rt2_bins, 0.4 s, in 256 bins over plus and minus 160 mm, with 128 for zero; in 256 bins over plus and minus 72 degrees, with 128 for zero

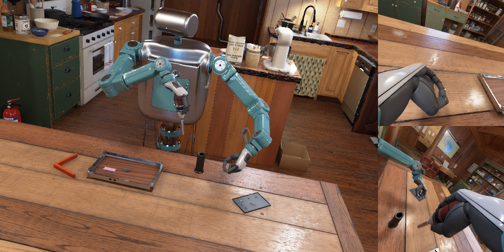R 421 112 319, 8 17 -98, 65 74 18, 25, tips 15 24 124, 23 65 125, 6 64 125. L 504 340 115, -10 -81 -58, -93 -13 35, 0, tips 18 -39 106, 20 -51 108, 7 -45 63. Base. Camera 1771 295 911, -89 -9 -44, -16 98 12

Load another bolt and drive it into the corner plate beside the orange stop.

0 128 128 128 128 128 128 228 128 128 128 128 128 128 128 128 128 103 60 146 91 126 102 255 128 128 128 128 128 128 128 128 128 128 128 128
